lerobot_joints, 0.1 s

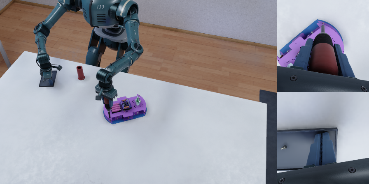R joints 59 19 -64 74 57 -95 -84, 526 -103 15, 0 0 -100, 76 65 0, 2. L joints 79 37 -57 47 64 -103 -1, 598 400 169, 0 1 -100, -9 -100 -1, 35. Torso joints 342. Base. Camera 1404 1029 1378, -59 -32 -74, -48 88 0
{"right_j1.pos": 58.5, "right_j2.pos": 18.5, "right_j3.pos": -63.8, "right_j4.pos": 74.0, "right_j5.pos": 57.3, "right_j6.pos": -94.7, "right_j7.pos": -83.7, "right_grip.pos": 1, "left_j1.pos": 78.9, "left_j2.pos": 37.2, "left_j3.pos": -56.7, "left_j4.pos": 47.0, "left_j5.pos": 64.5, "left_j6.pos": -102.6, "left_j7.pos": -0.7, "left_grip.pos": 32, "t1.pos": 342.3, "forward.pos": 0.0, "left.pos": 0.0, "turn_left.pos": 0.0}

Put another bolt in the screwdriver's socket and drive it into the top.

{"right_j1.pos": 58.6, "right_j2.pos": 18.4, "right_j3.pos": -63.8, "right_j4.pos": 73.7, "right_j5.pos": 57.3, "right_j6.pos": -94.7, "right_j7.pos": -83.8, "right_grip.pos": 0, "left_j1.pos": 78.6, "left_j2.pos": 36.8, "left_j3.pos": -56.8, "left_j4.pos": 46.1, "left_j5.pos": 64.5, "left_j6.pos": -102.2, "left_j7.pos": -1.2, "left_grip.pos": 0, "t1.pos": 341.9, "forward.pos": 0.0, "left.pos": 0.1, "turn_left.pos": 0.0}
